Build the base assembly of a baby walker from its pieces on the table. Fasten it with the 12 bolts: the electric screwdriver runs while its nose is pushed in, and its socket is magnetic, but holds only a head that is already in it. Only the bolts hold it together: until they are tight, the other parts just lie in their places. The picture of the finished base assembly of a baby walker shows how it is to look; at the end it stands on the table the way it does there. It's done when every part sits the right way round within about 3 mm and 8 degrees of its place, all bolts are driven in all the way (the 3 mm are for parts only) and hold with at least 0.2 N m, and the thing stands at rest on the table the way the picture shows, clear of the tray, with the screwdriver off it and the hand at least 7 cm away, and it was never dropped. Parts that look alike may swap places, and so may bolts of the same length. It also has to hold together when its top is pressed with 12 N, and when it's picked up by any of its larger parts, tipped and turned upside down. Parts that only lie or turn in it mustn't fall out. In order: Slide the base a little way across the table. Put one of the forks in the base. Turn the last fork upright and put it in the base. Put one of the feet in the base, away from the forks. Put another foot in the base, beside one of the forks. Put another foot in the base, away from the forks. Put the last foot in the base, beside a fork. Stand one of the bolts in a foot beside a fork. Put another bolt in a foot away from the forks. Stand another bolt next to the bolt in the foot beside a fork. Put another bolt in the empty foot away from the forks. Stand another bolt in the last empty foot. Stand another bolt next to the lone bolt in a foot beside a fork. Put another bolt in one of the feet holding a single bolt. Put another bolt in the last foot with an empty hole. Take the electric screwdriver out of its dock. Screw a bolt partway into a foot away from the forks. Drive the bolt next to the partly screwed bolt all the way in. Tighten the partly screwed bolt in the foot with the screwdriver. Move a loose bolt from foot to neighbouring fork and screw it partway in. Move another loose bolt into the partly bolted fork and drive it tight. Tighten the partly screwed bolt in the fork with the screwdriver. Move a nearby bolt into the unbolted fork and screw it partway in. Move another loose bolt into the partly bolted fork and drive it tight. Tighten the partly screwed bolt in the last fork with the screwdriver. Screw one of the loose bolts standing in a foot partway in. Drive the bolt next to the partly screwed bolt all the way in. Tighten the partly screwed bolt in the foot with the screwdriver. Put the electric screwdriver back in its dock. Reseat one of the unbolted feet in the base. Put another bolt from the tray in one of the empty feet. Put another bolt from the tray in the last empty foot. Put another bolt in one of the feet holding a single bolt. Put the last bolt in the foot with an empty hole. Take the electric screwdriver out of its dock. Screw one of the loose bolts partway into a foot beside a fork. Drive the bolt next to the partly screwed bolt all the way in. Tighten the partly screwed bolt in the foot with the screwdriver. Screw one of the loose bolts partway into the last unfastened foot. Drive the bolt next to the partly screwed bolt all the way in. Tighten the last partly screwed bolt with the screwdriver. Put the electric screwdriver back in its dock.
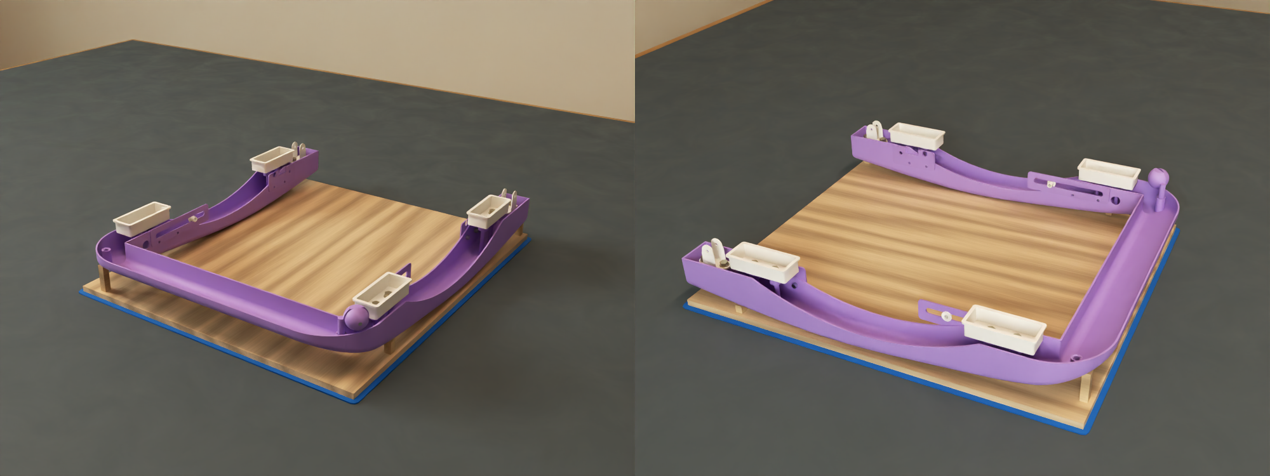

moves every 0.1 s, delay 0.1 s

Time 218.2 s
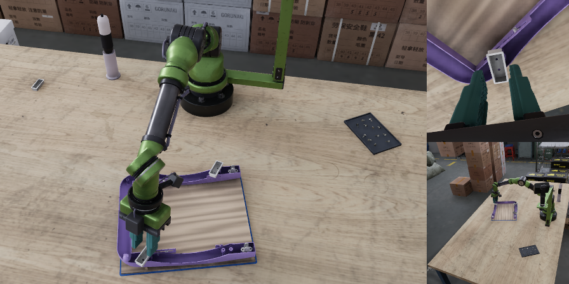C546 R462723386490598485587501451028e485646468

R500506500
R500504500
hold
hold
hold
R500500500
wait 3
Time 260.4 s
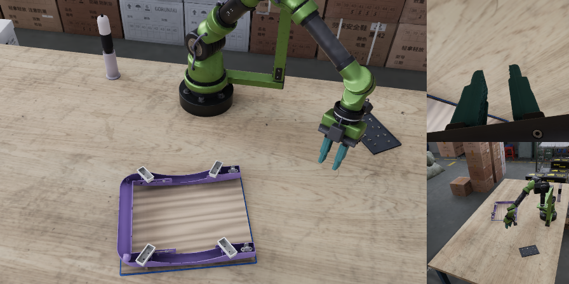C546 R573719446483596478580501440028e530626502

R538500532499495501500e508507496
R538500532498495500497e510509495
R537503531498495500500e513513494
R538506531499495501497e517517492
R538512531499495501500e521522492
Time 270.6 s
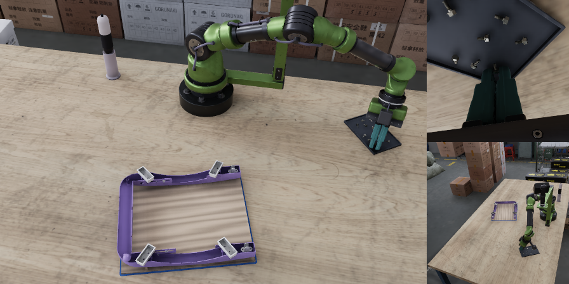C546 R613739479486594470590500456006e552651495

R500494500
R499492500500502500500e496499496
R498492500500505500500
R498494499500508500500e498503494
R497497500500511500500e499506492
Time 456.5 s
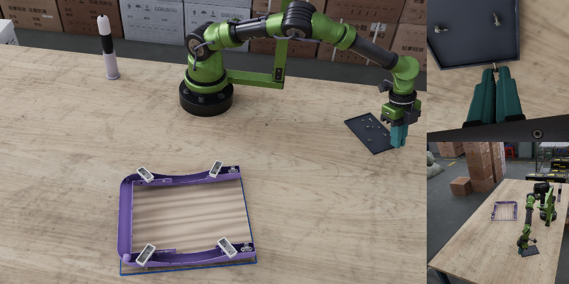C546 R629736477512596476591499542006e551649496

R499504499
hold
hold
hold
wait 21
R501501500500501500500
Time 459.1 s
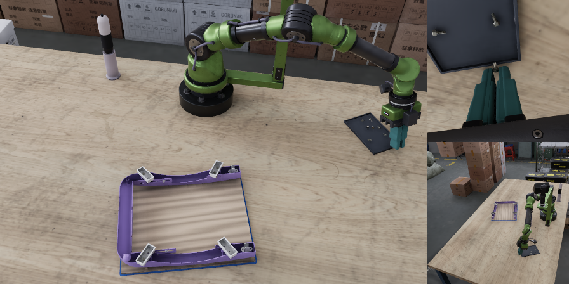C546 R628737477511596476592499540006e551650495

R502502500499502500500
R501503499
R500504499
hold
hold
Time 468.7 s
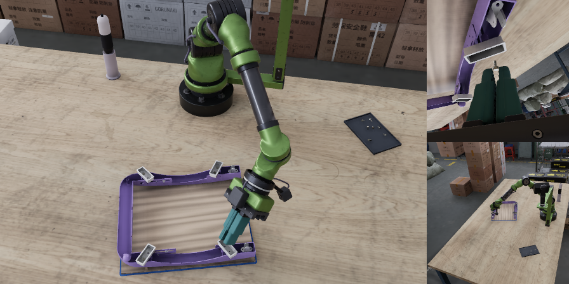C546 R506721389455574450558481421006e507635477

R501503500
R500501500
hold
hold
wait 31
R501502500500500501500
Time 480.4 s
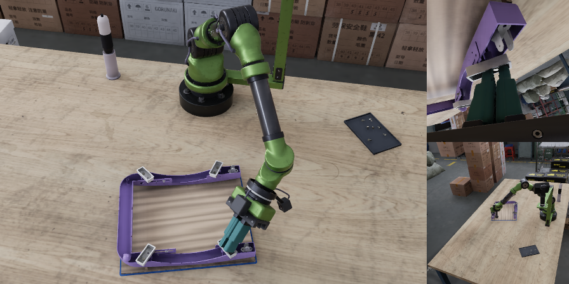C546 R506726388451570448558482421006e514639476

hold
hold
R500500500500500500504
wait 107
R500498500
R500496500
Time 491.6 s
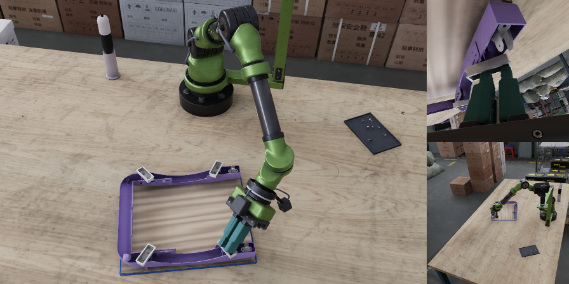C546 R506726388451570448558482421010e514639476

R503489503501500499504
R507481507501501499500
R513477513501502499500
R522481521503503498500
R529487528504504497500
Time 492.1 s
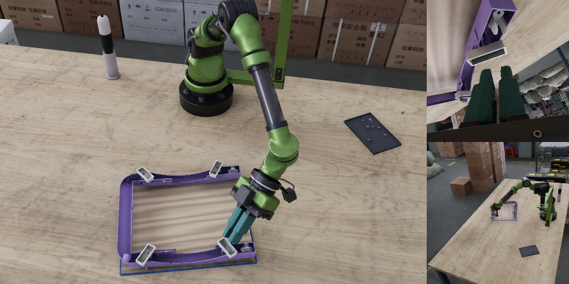C546 R509719391451571450557482420010e513634480

R534493533504505496500
R536498535504506496500
R537500535504505496500
R537499536504505496500
R537499536504505496500
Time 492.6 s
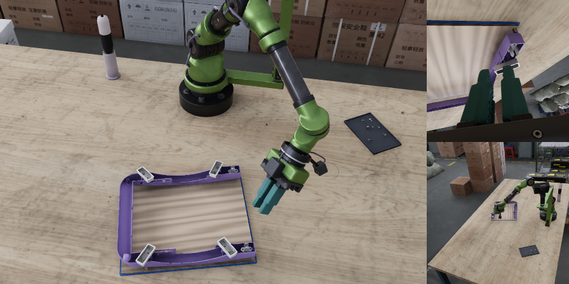C546 R528715408452578459549485414014e518630487

R536500535504505496500
R536501535504505496500
R536501535504505496500
R536500535504505496500
R536500535504505496500
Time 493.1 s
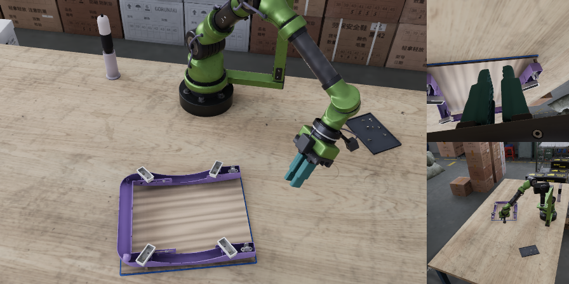C546 R548715428455584469539488409014e525629492

R536501535504505495500
R536501535504505495500
R536501535504505496500
R536501535504504496500e509507499
R537501535503504495500
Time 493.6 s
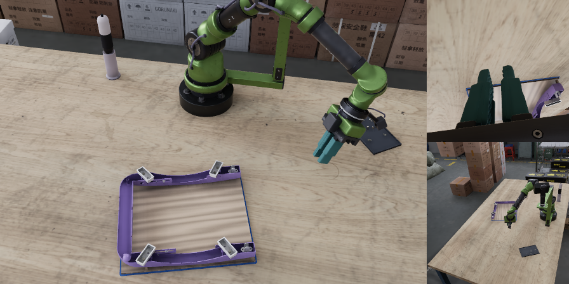C546 R567715447460589479530491405014e532630496

R536501534503505495500e509509496
R537501536504504495500e510512493
R536505535504504495500e512515493
R536511535503504495500e515518493
R536518535503504495500e517523492
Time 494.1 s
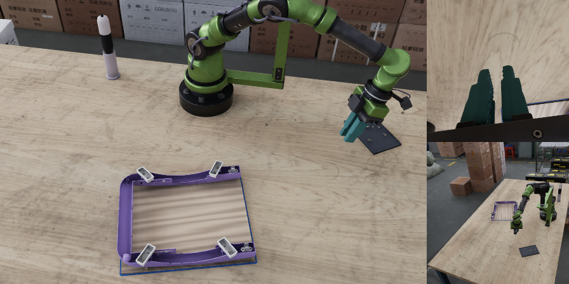C546 R588716466466593488522495402014e537636494

R535524534503505495500e520527493
R532528531503504496500e519529493
R526529526503503496500
R518526518502502497500e512524494
R511521511501501498500
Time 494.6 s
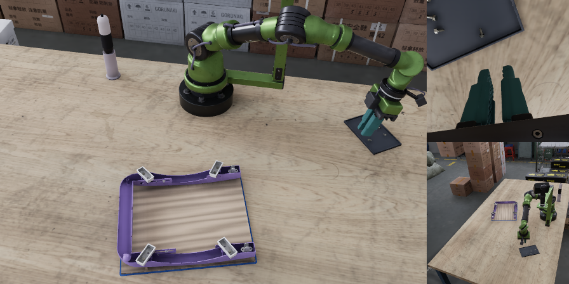C546 R605729483473596496514499401014e547650491

R505515504
R502508501
R500504499
R500501500
hold
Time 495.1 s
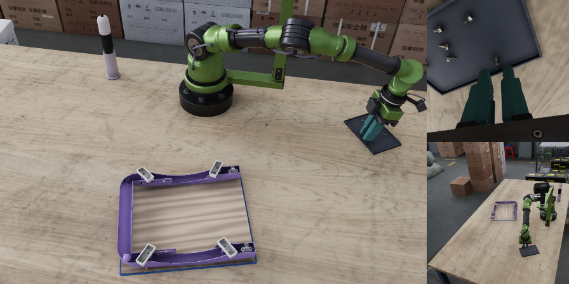C546 R608736486474597497513500401014e550655489

hold
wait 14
R500502499
R500504499500501500500
R500506499
R500506499500501501500
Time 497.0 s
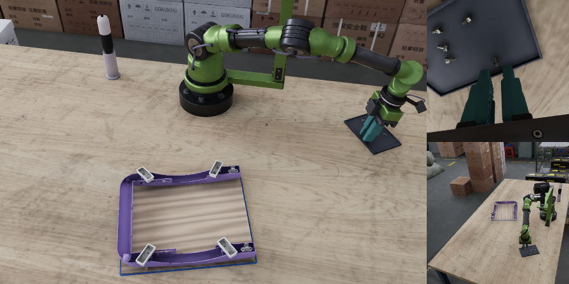C546 R608737486474597497512500401014e550656489

R500505499
R500503500
hold
R500501500500500500497
hold
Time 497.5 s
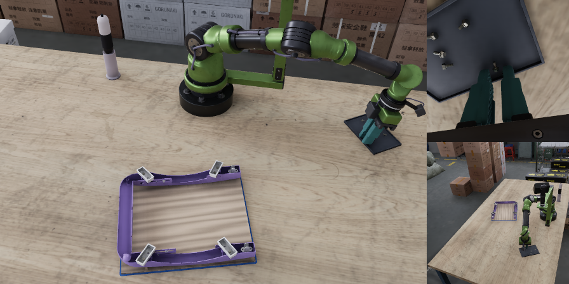C546 R608739486473596497511500401014e551657489

hold
R500500500500500500497
hold
R500500500500500500497
hold
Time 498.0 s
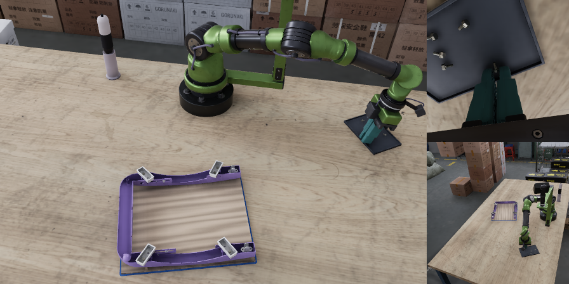C546 R608739486473596497511500401006e551657489

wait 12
R500498500
R500496500
R500493499500499500500e497499496
R499492499500497500500
R497493498500494499500
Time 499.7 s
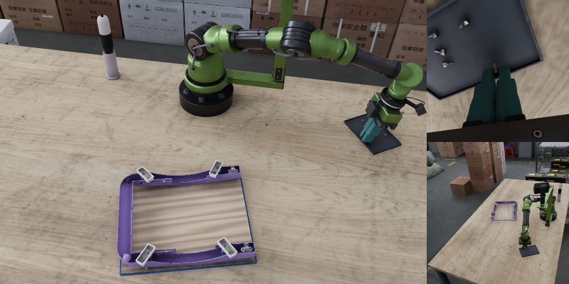C546 R608738486473596497512500401006e550657489

R495496498500491499500
R494499497500489500500e493496495
R494501497500488500500
R494501497500488500500
R496500497500490500500
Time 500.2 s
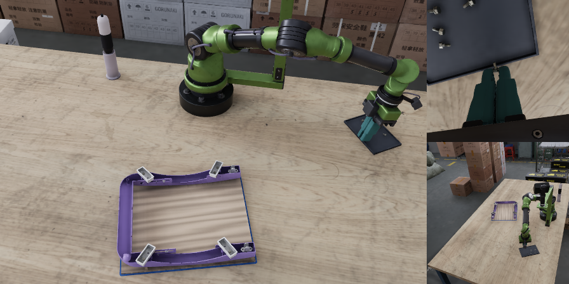C546 R606736484475597492529500404006e547654487

R497500498500494500500
R498502499500497500500
R499503500
R500502500
hold
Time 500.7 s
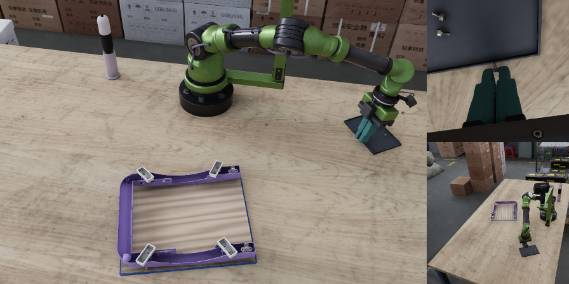C546 R604737483476597490539500408006e545653486

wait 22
R500501500
R501503499500500501500
R501504499500500502500
R501503500
R500502500
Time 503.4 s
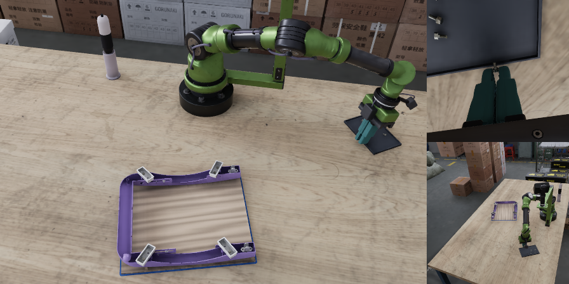C546 R604738483475596490538500408006e547654486

hold
hold
hold
Re503493509
R500500500499500500505
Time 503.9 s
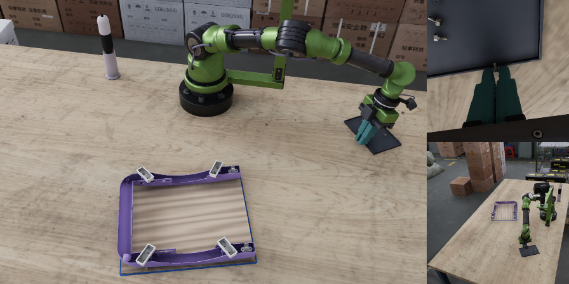C546 R604738483475596490538501408006e547655486

hold
R500500500
hold
hold
R500500500501500499500
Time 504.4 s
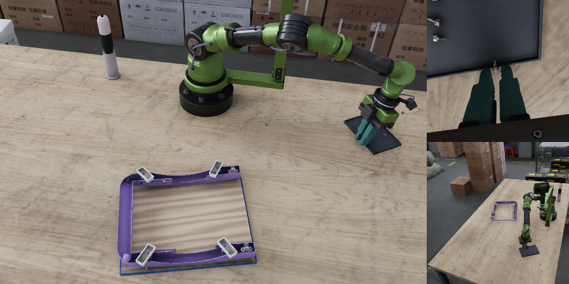C546 R604738483475596489538500408011e548653489

R500500500502500496500
R500501500504499492500
R500501500506499488500
R501501500506500486500
R501501500506500486500
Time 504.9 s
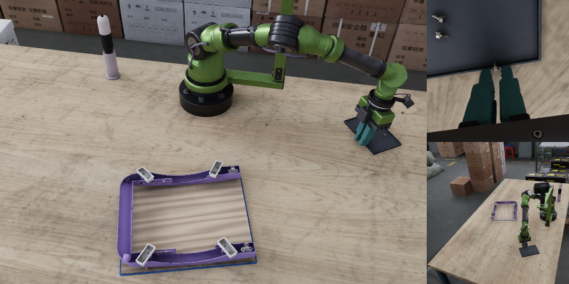C546 R605739483488599495539500408011e542650484

R500500500505500489500
R500500500503500493500
R500500501502500496500
hold
R500500500
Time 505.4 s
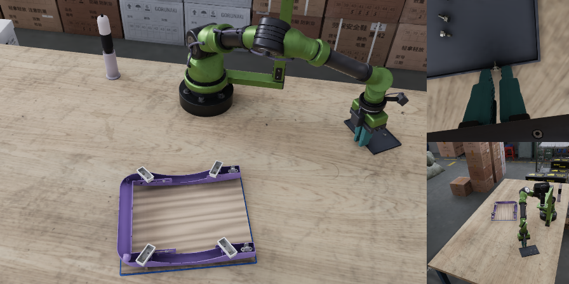C546 R605739483503600502539500408011e533648478

hold
Re512477528
hold
hold
hold
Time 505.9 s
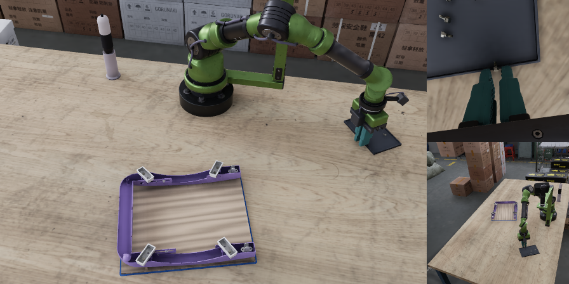C546 R605739483504600502539500408011e536642485

hold
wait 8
R499501500501501499500
R499501500501502498500
hold
hold
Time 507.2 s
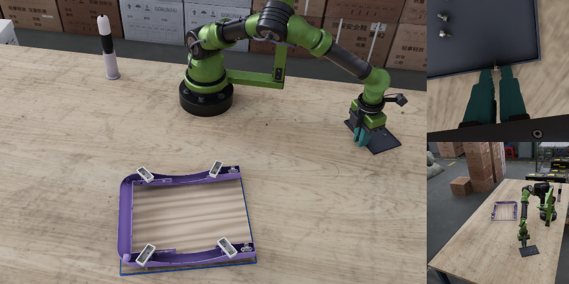C546 R604739483505600503538500407011e535642485

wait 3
R500500499499498502500
R500499499497495503500
R500499500498496503500
R500500500
R500501500500500500500
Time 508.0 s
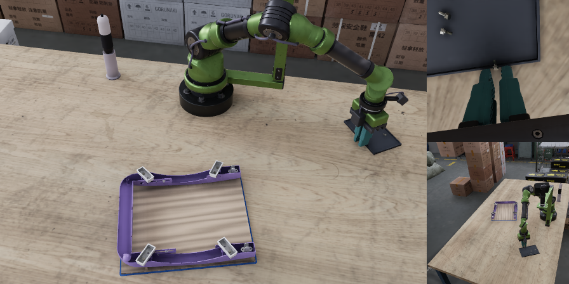C546 R605739483502600500542500409011e536642486

R500500500
Re503494508
R500500500500500500497
R500500500500500500507
hold
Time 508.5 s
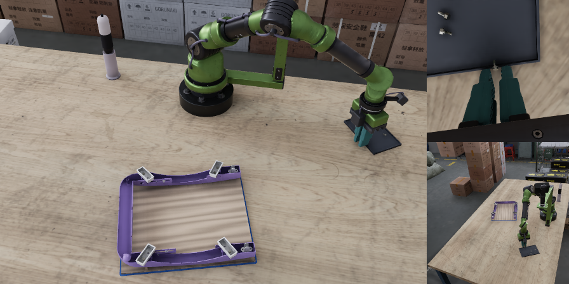C546 R604739483502600500542499409011e537641488

R500500500500500500497
R500500500500500500497
hold
hold
hold
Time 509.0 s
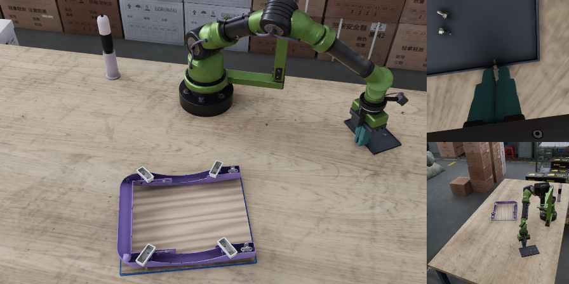C546 R604739483502600500542500409005e537641488

hold
R500500500500500500507
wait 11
R500499500
R500497500
R499493500
R497486497500500501500
R493478493500499502500
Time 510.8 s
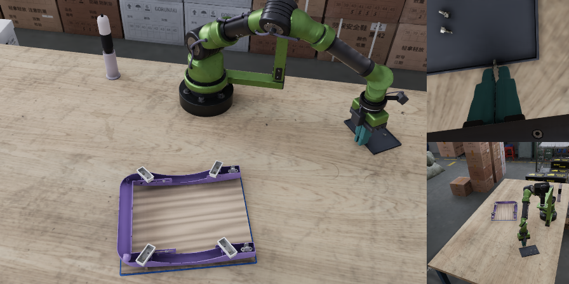C546 R604738483502600500542500409005e536640488

R486471486499498504500
R479467480499497506500
R473466474500497507500
R469468470499497508500
R467474468499497509500
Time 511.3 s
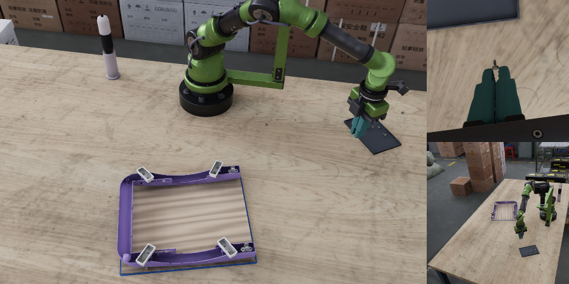C546 R595722474494600500545502411005e529633490

R467481468499496509500
R466488468499496509500e488497495
R464494468498497509500
R465498468498497508500
R465500468498496508500
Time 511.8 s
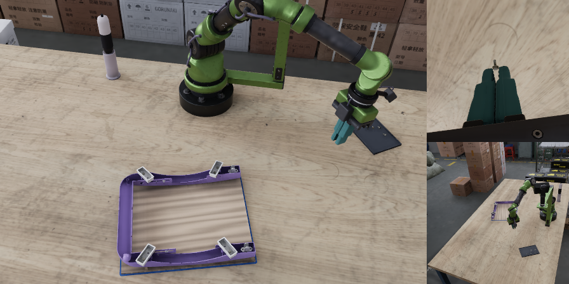C546 R577713457478598497550508414005e522630489

R466500468498497509500
R466500469498497509500
R466501469497497508500
R466501468497497508500
R467501468497497508500
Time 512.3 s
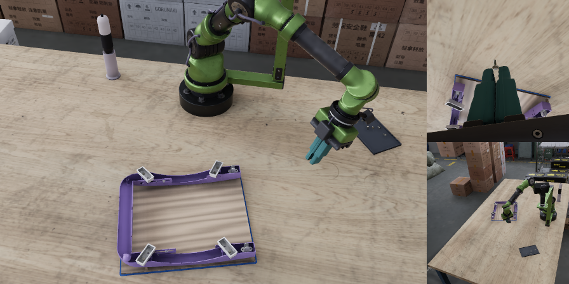C546 R558713440464593491554513417005e519630487

R466500468497497508500
R466500468497497508500e494505491
R466500468497498508500
R466500468497498508500
R466500468496497508500
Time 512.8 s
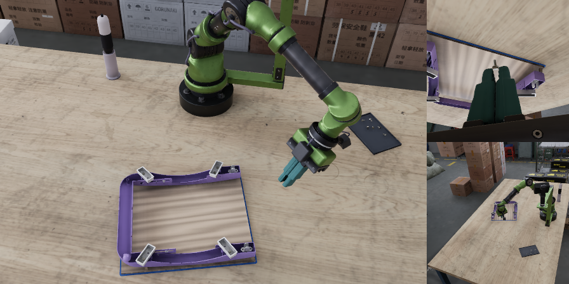C546 R539713423451586485556517419005e517633482

R467500469496497508500
R467500469496498507500
R467500468496498507500
R467501468496498507500
R467504470496498507500
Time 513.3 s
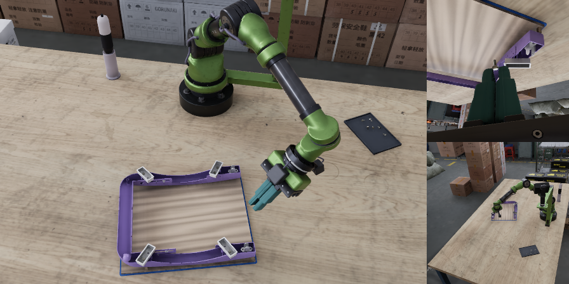C546 R521713405441577477557520420005e515637477

R470508472496497507500
R475514477496498505500e493514487
R482517483497499504500
R490517489
R495514495
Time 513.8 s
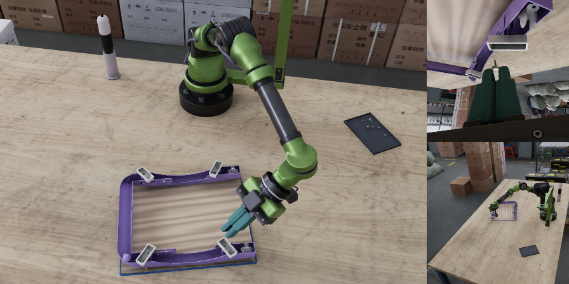C546 R506718392433568470557521420005e512645471

R498509498
R500504500
hold
hold
hold
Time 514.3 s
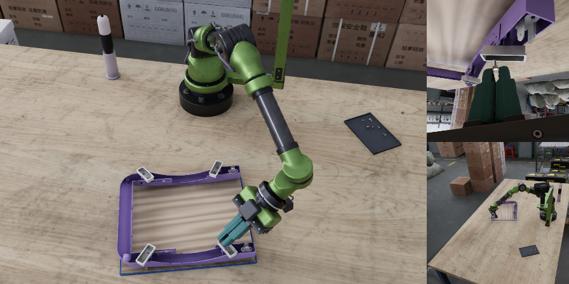C546 R505723390433568470557521421005e512647469

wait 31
R500503500498500501500
R500505499497500503500
R500506499
R500506500498500501500
R500504500
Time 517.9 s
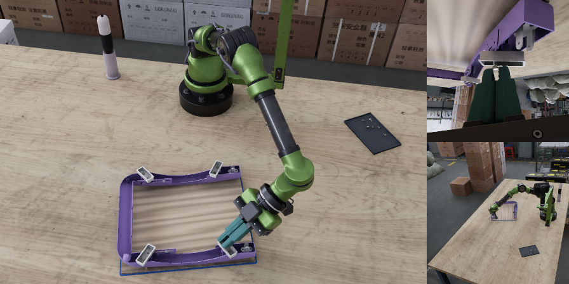C546 R505725390431565468556520420005e514648469

hold
hold
hold
Re505499502
hold
hold
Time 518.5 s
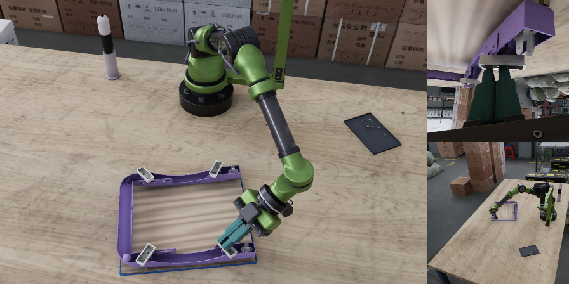C546 R505725390431565467556519420005e515649469

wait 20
R500501500
hold
R500502500
R500502500
R500502500
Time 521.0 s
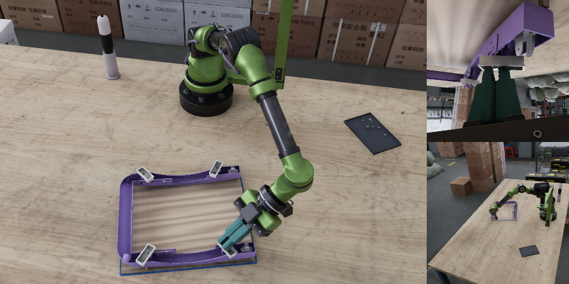C546 R505726390431565467556519420005e515649469

R500502500
hold
hold
hold
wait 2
Re509499504
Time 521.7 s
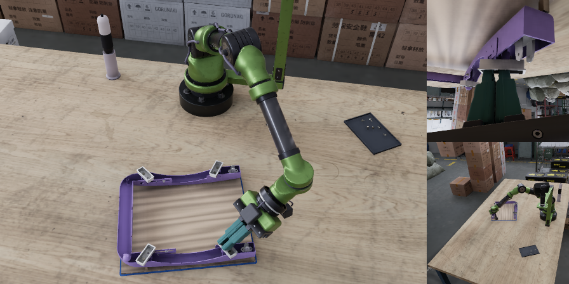C546 R505727390431565467556519420005e515649469

hold
hold
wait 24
R500499500
hold
hold
